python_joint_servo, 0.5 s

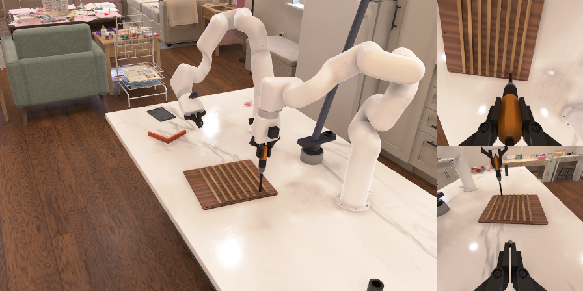R joints -32 13 2 135 52 83 -148, 409 -314 890, -1 91 -42, 100 -2 -6, 2. L joints 33 -22 1 144 1 56 -57, 352 130 958, 2 -2 -100, -100 0 -2, 27. Camera 1141 1253 1740, -41 -77 -49, -89 46 2
right.servo_j([-0.557, 0.222, 0.038, 2.357, 0.905, 1.456, -2.589])
right.gripper.move(0.002)
left.servo_j([0.570, -0.380, 0.025, 2.514, 0.019, 0.979, -0.989])
left.gripper.move(0.027)

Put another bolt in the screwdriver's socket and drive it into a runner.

right.servo_j([-0.550, 0.234, 0.061, 2.379, 0.958, 1.466, -2.672])
right.gripper.move(0.000)
left.servo_j([0.571, -0.372, 0.023, 2.524, 0.023, 0.973, -0.993])
left.gripper.move(0.001)
